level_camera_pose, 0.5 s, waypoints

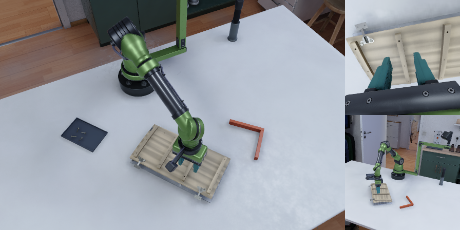R 50 888 448, 2 100 3, -88 0 47, 44. Camera 967, 0 81 59, 100 0 0
R513722362502600503412500547044

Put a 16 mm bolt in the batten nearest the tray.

R507719365502600503420500561047
